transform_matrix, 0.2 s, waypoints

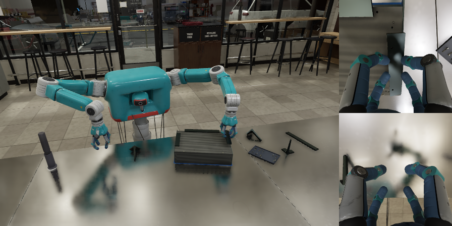R 421 -302 130, 0 0 -100, -82 -57 0, 46, tips 0 -29 123, 30 0 123, 0 30 123, -30 0 123. L 577 375 115, -1 -2 -100, -31 95 -1, 30, tips 0 22 121, 22 0 121, 0 -22 121, -23 0 122. Base. Camera 1459 -293 793, -84 31 -45, 35 93 -3
right matrix: 0.572 -0.820 -0.001 0.421 -0.820 -0.572 0.003 -0.302 -0.003 -0.001 -1.000 0.130; gripper: 0.046; thumb: 0.000 -0.029 0.123; index: 0.030 0.000 0.123; middle: 0.000 0.030 0.123; ring: -0.030 0.000 0.123
left matrix: -0.951 -0.309 -0.010 0.577 -0.309 0.951 -0.017 0.375 0.015 -0.013 -1.000 0.115; gripper: 0.030; thumb: 0.000 0.022 0.121; index: 0.022 0.000 0.121; middle: 0.000 -0.022 0.121; ring: -0.023 0.000 0.122
base: 0.000 0.000 0.000

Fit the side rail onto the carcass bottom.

right matrix: 0.572 -0.821 0.000 0.421 -0.821 -0.572 0.003 -0.301 -0.003 -0.002 -1.000 0.130; thumb: 0.000 -0.030 0.124; middle: 0.000 0.031 0.123
left matrix: -0.950 -0.312 -0.003 0.578 -0.312 0.950 -0.007 0.376 0.005 -0.006 -1.000 0.105; gripper: 0.016; thumb: 0.000 0.012 0.116; index: 0.009 0.001 0.116; middle: -0.001 -0.008 0.116; ring: -0.005 0.001 0.112
